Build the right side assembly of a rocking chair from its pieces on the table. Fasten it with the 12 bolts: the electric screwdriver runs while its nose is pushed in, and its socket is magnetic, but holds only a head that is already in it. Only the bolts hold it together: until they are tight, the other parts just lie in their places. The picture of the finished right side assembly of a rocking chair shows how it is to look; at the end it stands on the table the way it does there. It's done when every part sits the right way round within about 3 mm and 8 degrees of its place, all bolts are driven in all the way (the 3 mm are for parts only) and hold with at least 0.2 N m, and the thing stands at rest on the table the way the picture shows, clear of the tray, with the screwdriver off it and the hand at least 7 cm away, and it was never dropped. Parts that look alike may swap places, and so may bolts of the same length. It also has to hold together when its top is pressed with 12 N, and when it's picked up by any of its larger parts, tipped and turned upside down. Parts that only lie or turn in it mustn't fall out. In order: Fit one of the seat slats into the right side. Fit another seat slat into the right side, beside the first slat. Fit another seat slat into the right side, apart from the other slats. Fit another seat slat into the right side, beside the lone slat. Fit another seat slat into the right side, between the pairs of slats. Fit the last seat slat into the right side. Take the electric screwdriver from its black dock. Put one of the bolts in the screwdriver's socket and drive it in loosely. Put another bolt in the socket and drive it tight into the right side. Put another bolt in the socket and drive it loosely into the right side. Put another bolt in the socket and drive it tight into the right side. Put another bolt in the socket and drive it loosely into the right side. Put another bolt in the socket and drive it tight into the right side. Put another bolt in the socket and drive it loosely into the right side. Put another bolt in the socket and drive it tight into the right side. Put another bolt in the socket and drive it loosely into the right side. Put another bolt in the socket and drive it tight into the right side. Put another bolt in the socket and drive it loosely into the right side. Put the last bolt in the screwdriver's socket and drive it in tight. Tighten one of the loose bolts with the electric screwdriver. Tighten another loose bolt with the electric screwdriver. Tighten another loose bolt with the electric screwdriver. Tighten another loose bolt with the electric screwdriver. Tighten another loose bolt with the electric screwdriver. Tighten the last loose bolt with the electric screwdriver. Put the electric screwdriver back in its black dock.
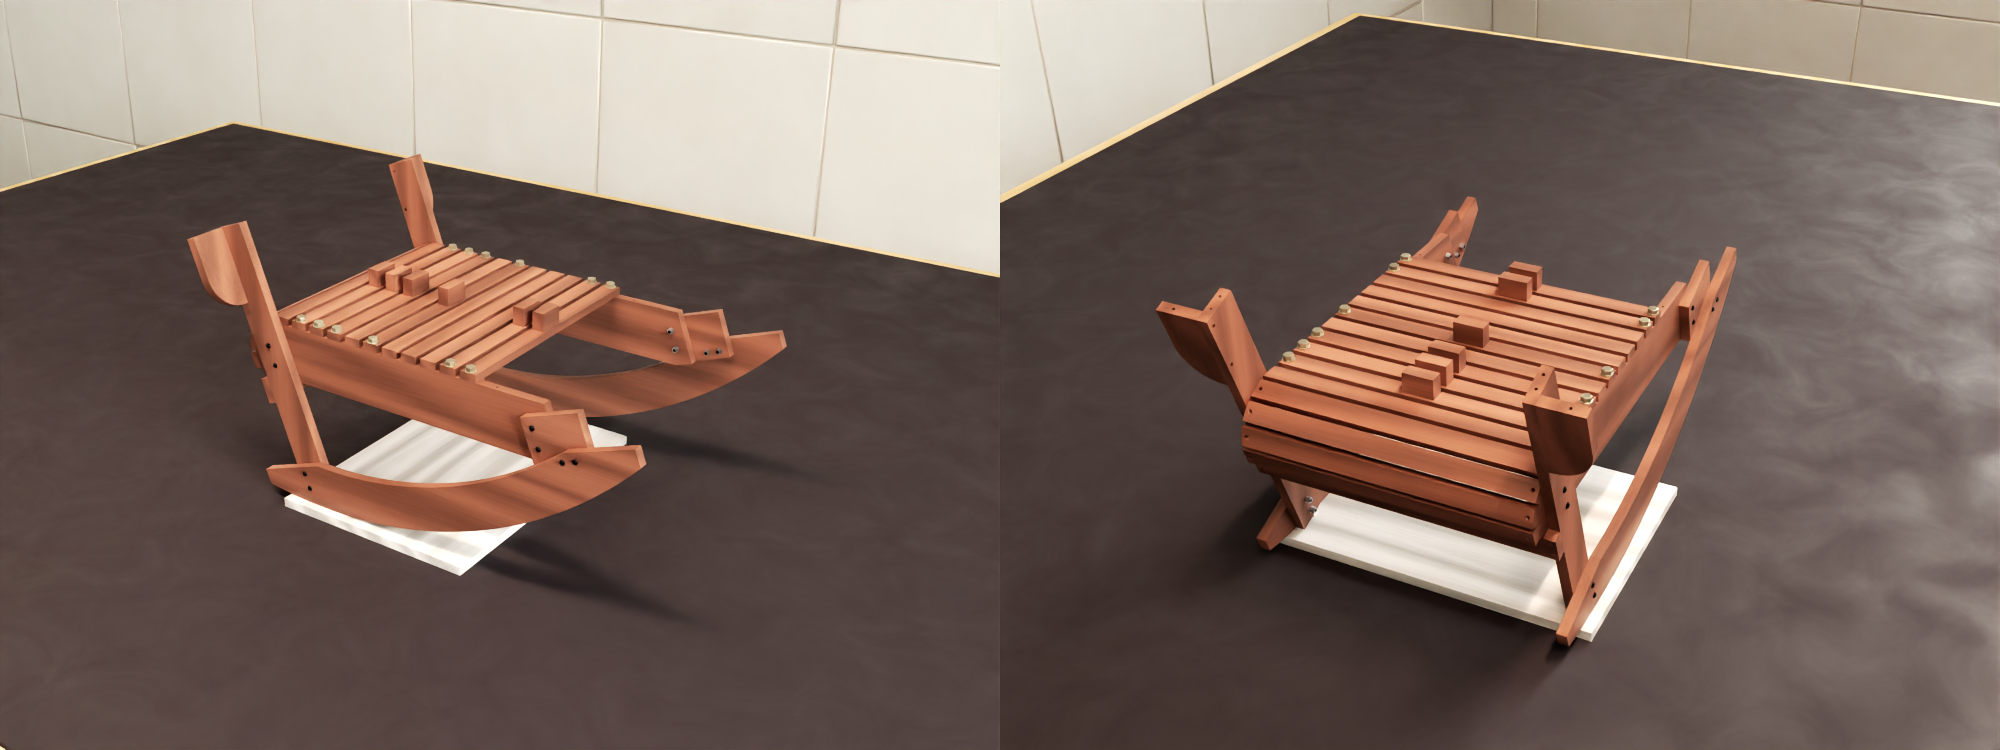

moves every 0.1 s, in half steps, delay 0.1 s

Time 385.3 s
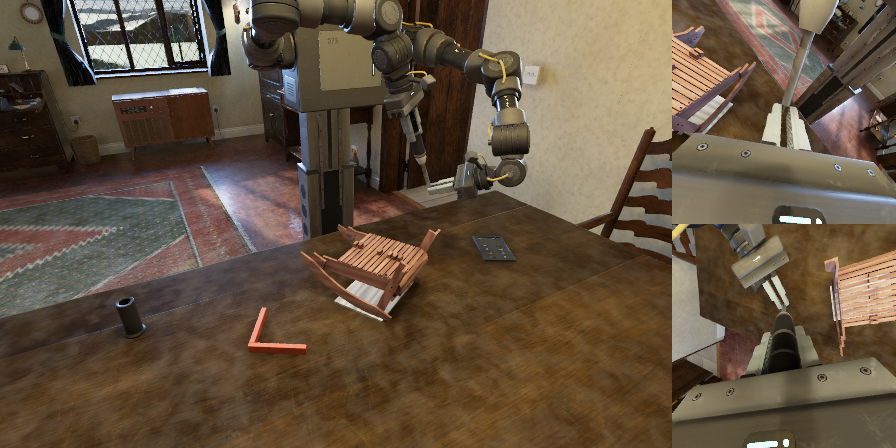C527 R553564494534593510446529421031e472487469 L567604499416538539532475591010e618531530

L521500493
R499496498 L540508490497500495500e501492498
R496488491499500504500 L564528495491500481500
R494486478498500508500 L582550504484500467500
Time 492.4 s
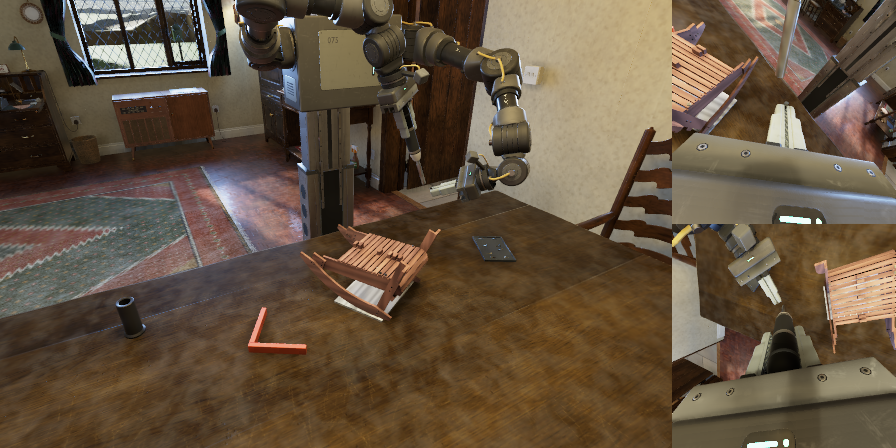C527 R549560491535593510445529421031e466481469 L569605497419543540533478592002e617530529

R512518510
R509518505
hold
hold
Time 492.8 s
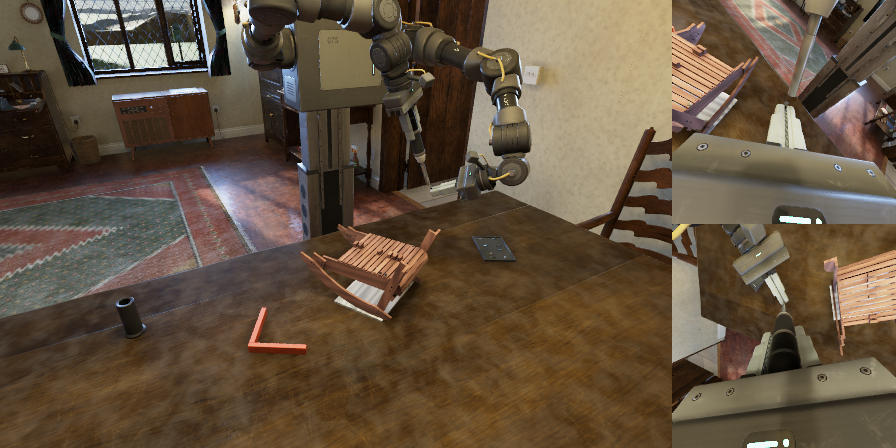C527 R553563494535593510445529421031e471483470 L569605497419543540533478592002e617530529

hold
R498498501
hold
hold
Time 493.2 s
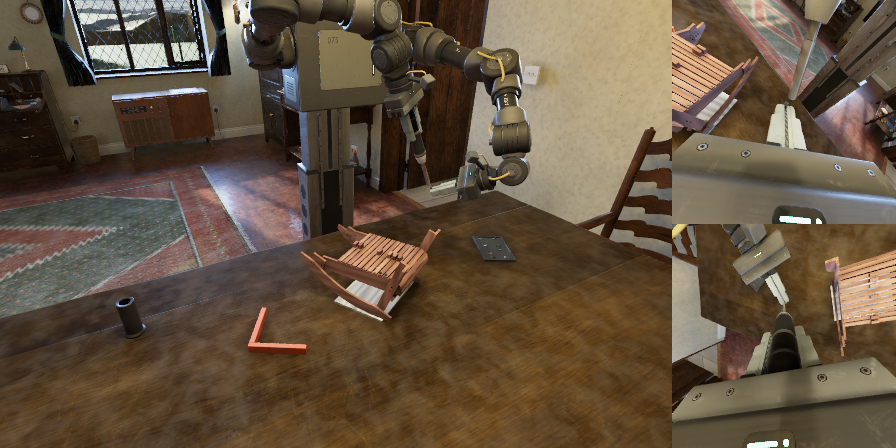C527 R553564494535593510445529421031e472484469 L569605497419543540533478592002e617530529

hold
hold
hold
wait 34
L499500502502498501500
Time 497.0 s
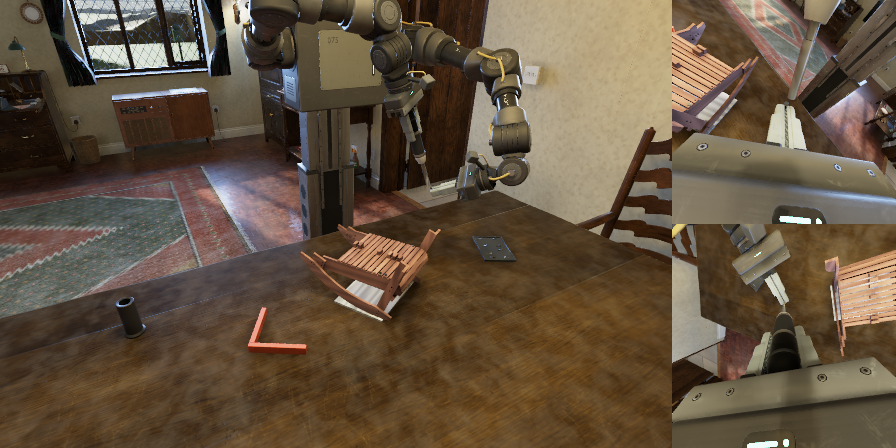C527 R553564494535593510445529421031e472484469 L569605497419543540533478592002e617530529

L496500507506496500500
L495498509508496500500
L495498509
L494498507
